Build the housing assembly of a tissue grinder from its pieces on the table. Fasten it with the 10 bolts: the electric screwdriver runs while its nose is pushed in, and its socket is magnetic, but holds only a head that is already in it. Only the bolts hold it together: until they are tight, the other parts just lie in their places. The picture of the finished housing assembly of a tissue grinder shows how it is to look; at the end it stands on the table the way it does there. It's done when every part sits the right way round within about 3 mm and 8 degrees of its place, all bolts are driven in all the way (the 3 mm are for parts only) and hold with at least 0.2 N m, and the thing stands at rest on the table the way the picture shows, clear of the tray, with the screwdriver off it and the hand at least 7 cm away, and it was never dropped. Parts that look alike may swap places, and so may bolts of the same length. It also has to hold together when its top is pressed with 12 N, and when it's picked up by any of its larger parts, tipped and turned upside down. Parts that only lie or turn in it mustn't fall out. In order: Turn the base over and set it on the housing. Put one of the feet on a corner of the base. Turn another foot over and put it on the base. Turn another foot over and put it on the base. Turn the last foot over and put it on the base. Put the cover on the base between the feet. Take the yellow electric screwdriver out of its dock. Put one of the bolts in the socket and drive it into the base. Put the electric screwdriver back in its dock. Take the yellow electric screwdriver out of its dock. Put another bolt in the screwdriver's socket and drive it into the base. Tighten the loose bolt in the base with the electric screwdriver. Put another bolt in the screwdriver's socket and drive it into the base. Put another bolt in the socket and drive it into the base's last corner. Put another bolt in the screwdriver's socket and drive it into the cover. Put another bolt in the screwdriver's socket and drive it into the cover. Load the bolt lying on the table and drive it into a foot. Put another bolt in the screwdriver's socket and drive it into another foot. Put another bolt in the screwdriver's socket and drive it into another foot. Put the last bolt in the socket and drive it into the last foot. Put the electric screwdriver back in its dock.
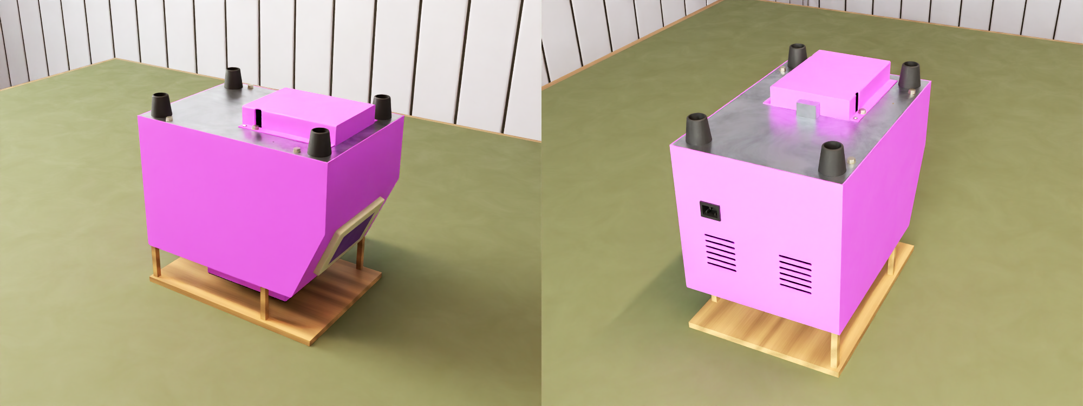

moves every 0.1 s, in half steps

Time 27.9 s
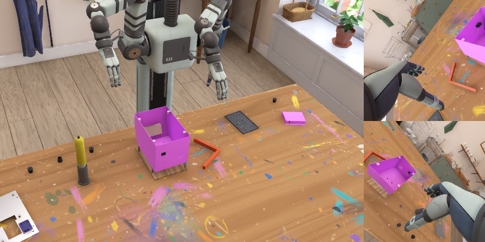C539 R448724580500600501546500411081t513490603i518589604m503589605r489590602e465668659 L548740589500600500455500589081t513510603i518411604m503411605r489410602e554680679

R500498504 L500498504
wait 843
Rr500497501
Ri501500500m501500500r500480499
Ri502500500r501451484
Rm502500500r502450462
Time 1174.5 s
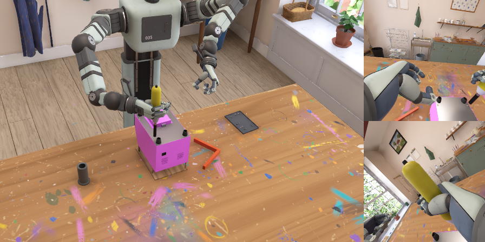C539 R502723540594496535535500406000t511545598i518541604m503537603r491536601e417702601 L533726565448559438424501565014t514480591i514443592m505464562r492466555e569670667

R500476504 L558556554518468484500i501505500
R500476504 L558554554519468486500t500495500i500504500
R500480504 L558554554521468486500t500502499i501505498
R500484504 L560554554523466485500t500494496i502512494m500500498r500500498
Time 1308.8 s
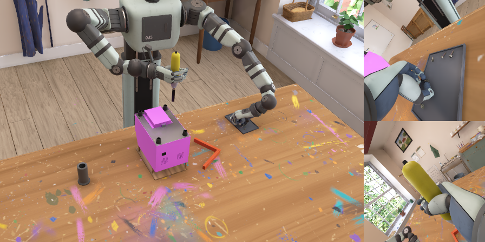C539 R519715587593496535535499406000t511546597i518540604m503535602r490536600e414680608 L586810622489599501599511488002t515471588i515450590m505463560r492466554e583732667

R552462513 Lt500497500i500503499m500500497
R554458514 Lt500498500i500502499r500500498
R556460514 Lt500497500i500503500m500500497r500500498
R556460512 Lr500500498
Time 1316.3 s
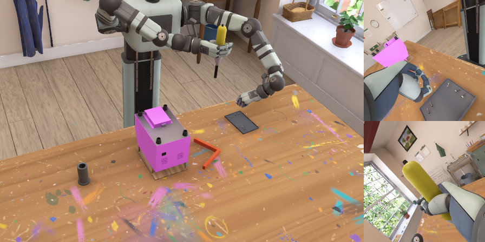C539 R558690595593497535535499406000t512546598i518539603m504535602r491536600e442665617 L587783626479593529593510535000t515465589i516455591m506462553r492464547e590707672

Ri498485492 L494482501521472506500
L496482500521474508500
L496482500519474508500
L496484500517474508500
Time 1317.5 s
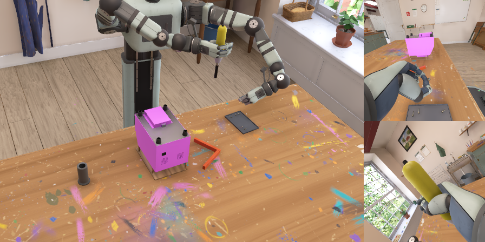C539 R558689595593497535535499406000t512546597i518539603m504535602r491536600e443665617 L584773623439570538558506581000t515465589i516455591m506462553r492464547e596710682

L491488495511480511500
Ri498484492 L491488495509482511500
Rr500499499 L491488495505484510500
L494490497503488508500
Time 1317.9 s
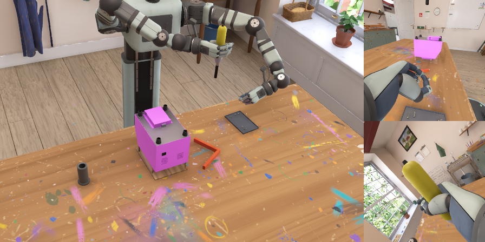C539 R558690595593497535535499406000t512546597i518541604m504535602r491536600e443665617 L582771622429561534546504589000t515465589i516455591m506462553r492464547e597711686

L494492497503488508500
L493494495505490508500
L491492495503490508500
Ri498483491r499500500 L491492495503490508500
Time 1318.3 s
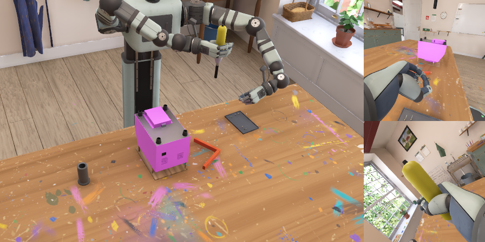C539 R558690595593497535535499406000t512546597i518540604m504534602r491536600e443665617 L581769620423556529538504592000t515465589i516455591m506462553r492464547e598712688

L492492497503490508500
L494492497503490508500
L494492497503490506500
Rr501499500 L491492495503490506500
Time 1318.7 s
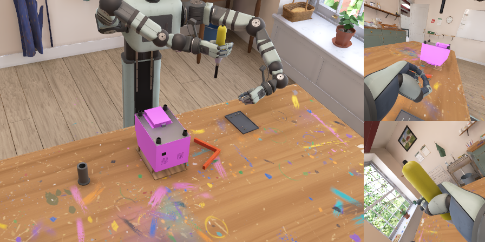C539 R558690595593497535535499406000t512546597i518540604m504534602r490536600e443665617 L580768619418551525531504595000t515465589i516455591m506462553r492464547e599714690

L491492495503490508500
L493492495503488508500
L493492495503488508500
L491492495503490508500
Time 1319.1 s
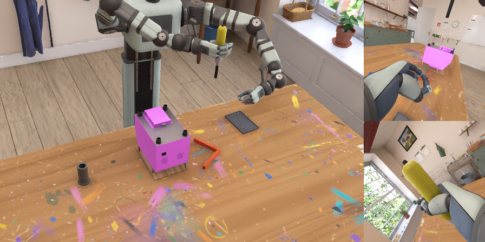C539 R558690595593497535535499406000t512546597i518540604m504534602r490536600e443665617 L579766617413545519523504597000t515465589i516455591m506462553r492464547e599715692

Rr500498499 L492492497503490508500
L492492497503490508500
L494492497503490508500
L493492495501490508500
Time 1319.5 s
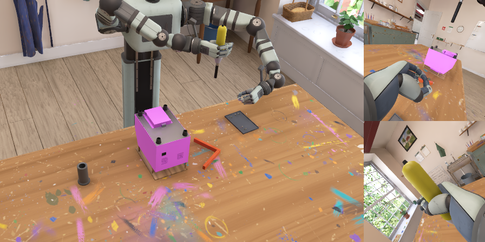C539 R558690595593497535535499406000t512546597i518540604m504534602r490536600e443665617 L578765615409540513515502599000t515465589i516455591m506462553r492464547e600716695

L491492495501490508500
L491492493501488508500
L489492491501488508500
Rt500516491 L489492491501488508500
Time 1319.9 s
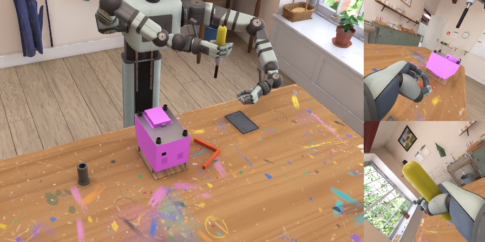C539 R558690595593497535535499406000t512546597i518540604m504534602r490536600e443665617 L577764613406534506507502600000t515465589i516455591m506462553r492464547e600718697

L489490491499490508500
L491492491499490508500
L491492491499488510500
L489492491499488510500
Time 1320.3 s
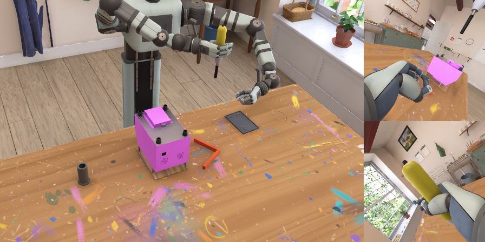C539 R558690595593497535535499406000t512546597i518540604m504534602r490536600e443665617 L575762610404527498498503600000t515465589i516455591m506462553r492464547e601720699

L489490491499488508500
L489492491501488508500
L491492491501490508500
L489492491499490510500
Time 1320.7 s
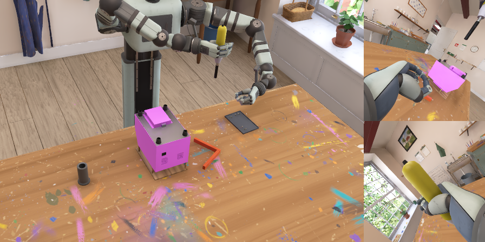C539 R558690595593497535535499406000t512546597i518540604m504534601r490536600e443665617 L574761608403521490490502599000t515465589i516455591m506462553r492464547e601721701

L489492491499488510500
L491492493499488508500
L491492491499488508500
L489492491499488508500
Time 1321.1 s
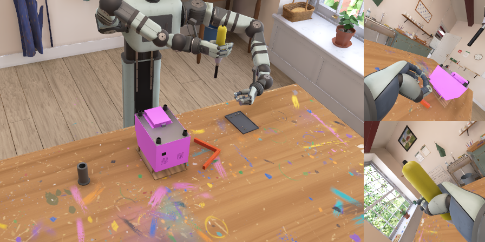C539 R558690595593497535535499406000t512546597i518540604m504534601r490536600e443665617 L572759605403514481481502598000t515465589i516455591m506462553r492464547e601723702

L487492489499490508500
L489492489499488510500
L487492487499488510500
L486492485497486508500
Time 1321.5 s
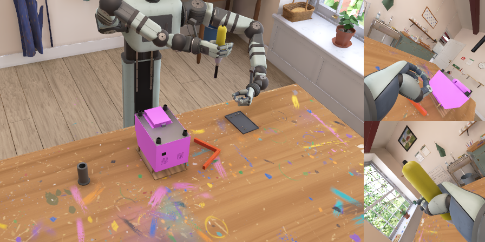C539 R558690595593497535535499406000t512546597i518540604m504534601r490536600e443665617 L570758602404507473473501596000t515465589i516455591m506462553r492464547e600724702

L484488484495486511500
L484490484495486511500
L484490482495486511500
L484490482495486511500
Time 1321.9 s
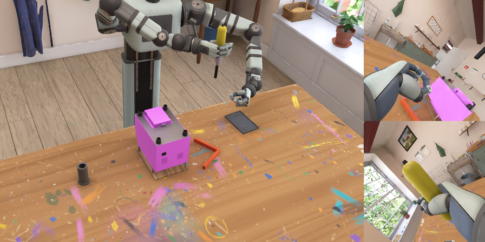C539 R558690595593497535535499406000t512546597i518540604m504534601r490536600e443665617 L568756598407498463463501593000t515465589i516455591m506462553r492464547e600727701

L484490484495486511500
L484490484495486509500
L484490484495486509500
Rt499516491 L484490484495486511500
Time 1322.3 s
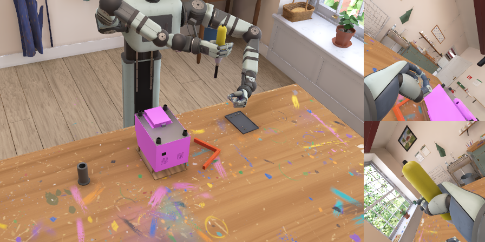C539 R558690595594497535535499406000t512546597i518540604m504534601r490536600e443665617 L566754594411491455454502589000t515465589i516455591m506462553r492464547e599730699

L484490482495486511500
L486492483495486511500
L488494485495488509500
L489492489497490506500
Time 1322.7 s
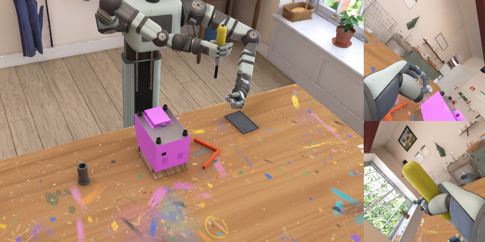C539 R558690595594497535535499406000t512546597i518540604m504534601r490536600e443665617 L563752589418481446445501583000t515465589i516455591m506462553r492464547e597733696

L489494493498492504500
L492496497498496502500
hold
hold
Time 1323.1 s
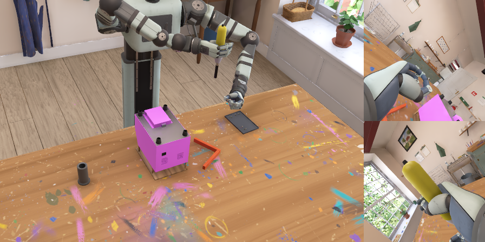C539 R558690595593497535535499406000t512546597i518540604m504534601r490536600e443665617 L562751588421479443442500581000t515465589i516455591m506462553r492464547e596734695

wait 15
Rt498516491
hold
hold
hold
hold
hold
hold
hold
Lt501496498
hold
hold
Ri498484492 Li500505498
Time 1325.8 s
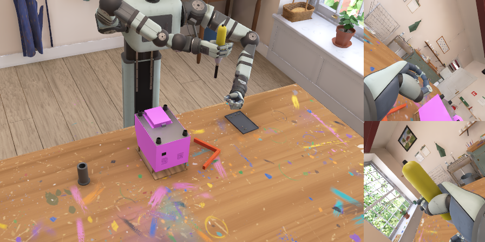C539 R558690595593497535535499406000t512546597i518540604m504534601r490536600e443665617 L562751588421479443442500581000t515465589i516455591m506462553r492464547e596734695

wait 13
Rt497516491
hold
Ri498483491r501499500
hold
hold
hold
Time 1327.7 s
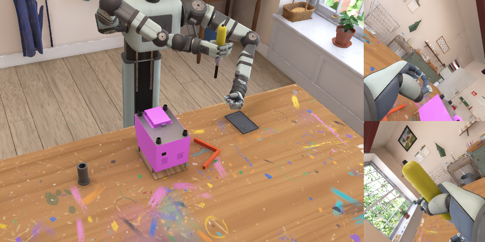C539 R558690595593497535535499406000t512546598i518540604m504534601r490536601e443665617 L562751588421479443442500581000t516466590i516455591m506462553r492464547e596734695

hold
hold
Rr500498499 Li501505497
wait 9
R498502500500502500500t505518489i498482490
R504510498500506500500
R512524495500514502500
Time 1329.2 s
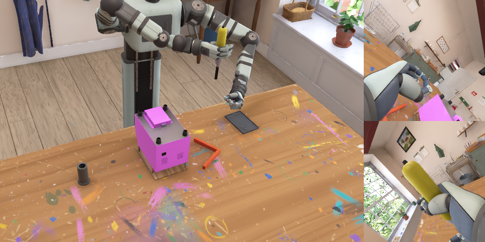C539 R559691594595496532532499405000t512546597i518540604m504534601r490536600e444666617 L562751588421479443442500581000t516466590i516455591m506462553r492464547e596734695

R519540492500522502500t505518489
R525550489500526500500
R527554487500528500500
R527554487500530502500
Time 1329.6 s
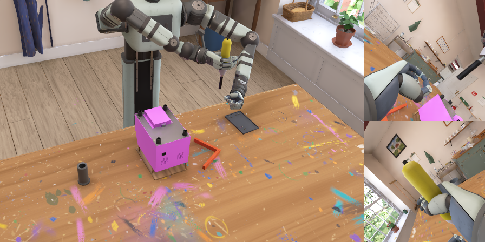C539 R566703590599497513513500401000t512546597i518540604m504534601r490536600e453670616 L562751588421479443442500581000t516466590i516455591m506462553r492464547e596734695

R525550489500530500500
R519540492500524500500
R512530495500516502500
R504514498500510502500
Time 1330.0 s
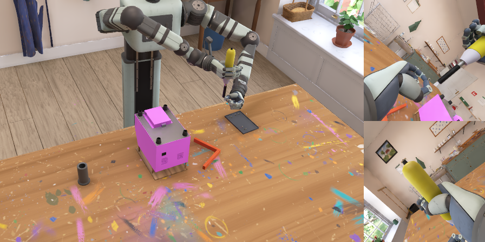C539 R570711588600496499499500400000t512546597i518540604m504534601r490536600e462678616 L562751588421479443442500581000t516466590i516455591m506462553r492464547e596734695

R500504500500504500500 Lt500495498
hold
hold
R496496502
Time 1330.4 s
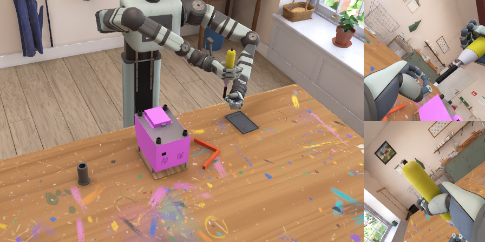C539 R570712588600496497497500400000t512546597i518540604m504534601r490536600e463679616 L562751588421479443442500581000t515465590i516455591m506462553r492464547e596734695

Re493516489
hold
hold
hold
hold
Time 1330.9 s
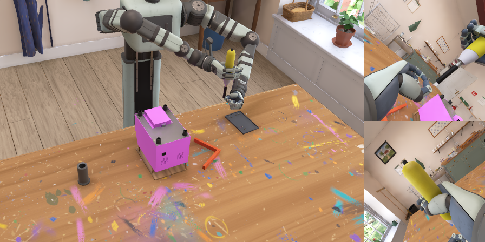C539 R570712588600496497497500400000t512546597i518540604m504534601r490536600e462681614 L562751588421479443442500581000t515465590i516455591m506462553r492464547e596734695

hold
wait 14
Li501505496
hold
hold
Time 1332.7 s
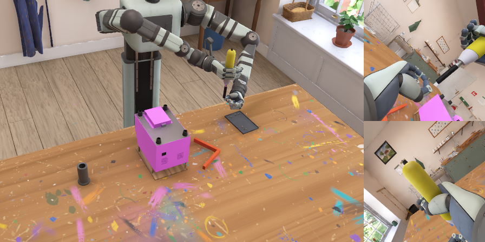C539 R570712588600496497497500400000t512546597i518540604m504534601r490536600e462681614 L562751588421479443442500581000t515465590i516455591m506462553r492464547e596734695

Lt500496498
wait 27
R498498502 Lt499496498
R502498502500496502500
R508498503500494502500
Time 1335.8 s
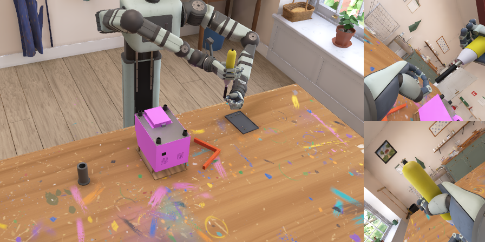C539 R571712588600497499499500400000t512546597i518540604m504534601r490536600e462681615 L562751588421479443442500581000t515465590i516455591m506462553r492464547e596734695

R512498503500492500500
R513500505500490500500
R508500503500492502500 Lt500496498
R504498502 L496496500
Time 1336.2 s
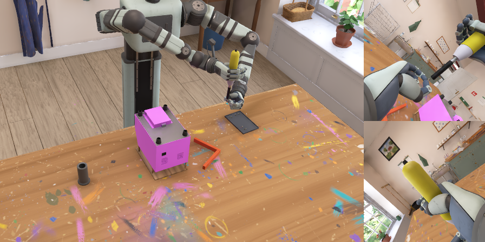C539 R574712588600497504504501400000t512546597i518540604m504534601r490536600e464681615 L562751588421479443442500581000t515465590i516455591m506462553r492464547e596734695

R500500502500498500500
L496496502
hold
hold
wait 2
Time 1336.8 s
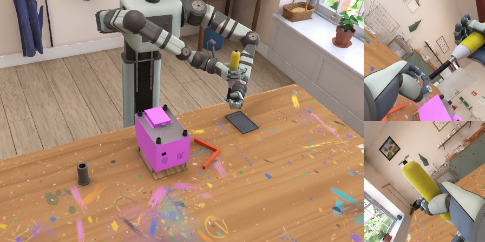C539 R575713588600496505505501400000t512546597i518540604m504534601r490536600e464682615 L562751588421479443442500581000t515465590i516455591m506462553r492464547e596734695

Re497510494
hold
hold
hold
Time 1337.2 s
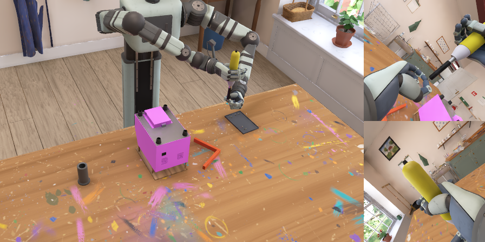C539 R575713588600496505505501400000t512546597i518540604m504534601r490536600e464683615 L562751588421479443442500581000t515465590i516455591m506462553r492464547e597734695

hold
hold
hold
R496496502
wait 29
R494498501
hold
R496498500498500502500
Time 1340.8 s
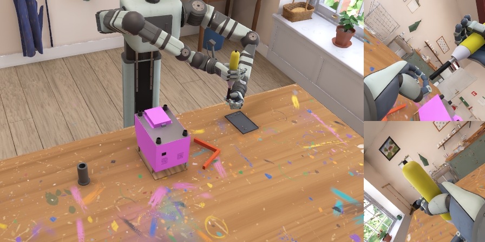C539 R574713588600496505505501400000t512546597i518540604m504534601r490536600e464682615 L562751588421479443442500581000t515465590i516455591m506462553r492464547e597734695

R496498502
R496500502
R496500502
R496500502
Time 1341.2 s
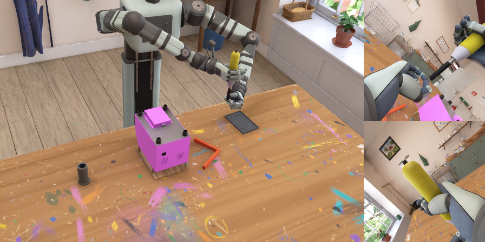C539 R574713588600497505505500400000t512546597i518540604m504534601r490536600e464682615 L562751588421479443442500581000t514465590i516455591m506462553r492464547e597734695

Lt501496498
hold
hold
hold
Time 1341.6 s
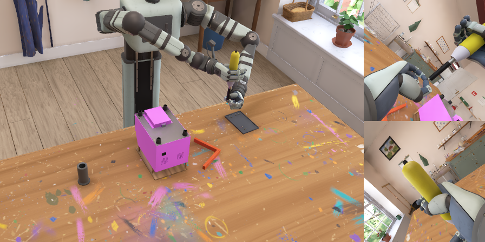C539 R574714588600497505505500400000t512546597i518540604m504534601r490536600e464682615 L562751588421479443442500581000t515465590i516455591m506462553r492464547e597734695

hold
hold
hold
Re499514492
hold
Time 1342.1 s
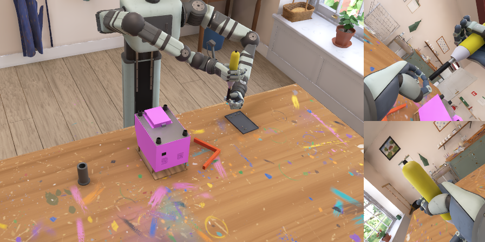C539 R574714588600497505505500400000t512546597i518540604m504534601r490536600e463683614 L562751588421479443442500581000t515465590i516455591m506462553r492464547e596734695

R496498500
hold
R496496502
R496494502
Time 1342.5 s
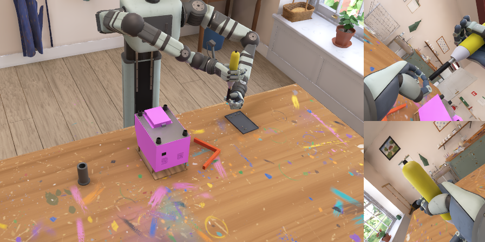C539 R574714588600497505505500400000t512546597i518540604m504534601r490536600e463684614 L562751588421479443442500581000t515465590i516455591m506462553r492464547e596734695

R496492502
R496490502
hold
hold
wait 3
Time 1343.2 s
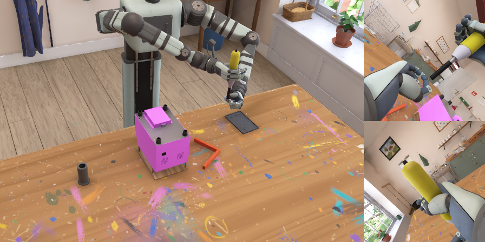C539 R574713588600497505505500400000t512546597i518540604m504534601r490536600e463683614 L562751588421479443442500581000t515465590i516455591m506462553r492464547e597734695

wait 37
R498498502
R498500502
R498502502
hold
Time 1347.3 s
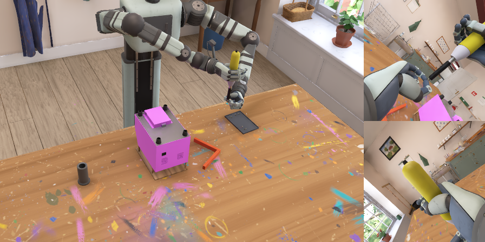C539 R575713588600497505505500400000t512546597i518540604m504534601r490536600e463684614 L562751588421479443442500581000t515465590i516455591m506462553r492464547e597734695

R496498502
R496498502
R496500502
hold
hold
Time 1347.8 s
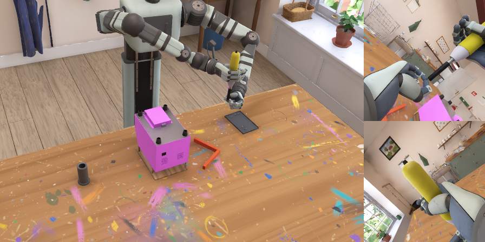C539 R575714588600497505505500400000t512546597i518540604m504534601r490536600e464684614 L562751588421479443442500581000t515465590i516455591m506462553r492464547e597734695

hold
hold
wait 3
Re497512492
hold
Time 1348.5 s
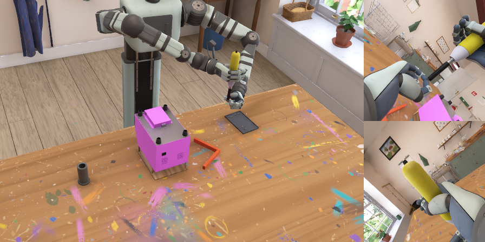C539 R575714589600497505505500400000t512546597i518540604m504534601r490536600e463685613 L562751588421479443442500581000t515465590i516455591m506462553r492464547e597734695

hold
hold
R496498502
hold
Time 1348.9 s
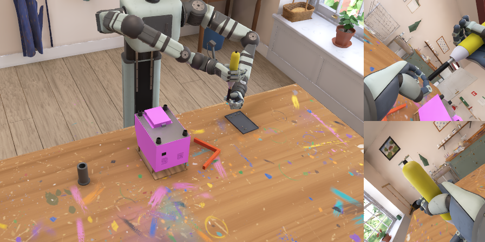C539 R575714588600497505505500400000t512546597i518540604m504534601r490536600e463685613 L562751588421479443442500581000t515465590i516455591m506462553r492464547e596734695

hold
R496498502
hold
R496498502
hold
R496496502
R496492502
R496490500
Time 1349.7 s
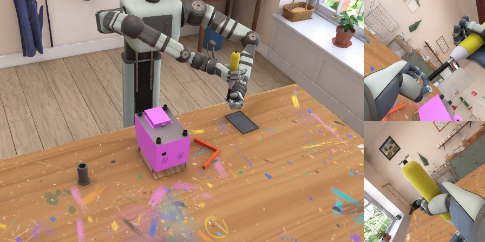C539 R575714588600497505505500400000t512546597i518540604m504534601r490536600e463685613 L562751588421479443442500581000t515465590i516455591m506462553r492464547e596734695

R496488500
hold
R496492502
hold
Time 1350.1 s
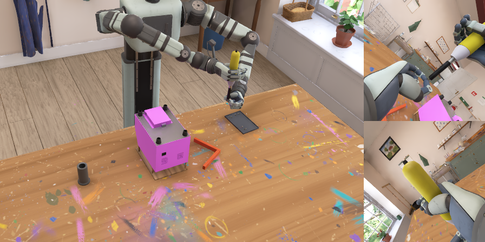C539 R575713588600496505505500400000t512546597i518540604m504534601r490536600e463685613 L562751587421479443442500581000t516466590i516455591m506462553r492464547e596734695

hold
hold
hold
hold
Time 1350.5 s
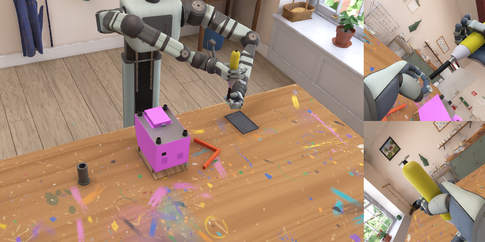C539 R575713588600496505505500400000t512546597i518540604m504534601r490536600e463685613 L562751588421479443442500581000t516466590i516455591m506462553r492464547e596734695

hold
hold
hold
hold
hold
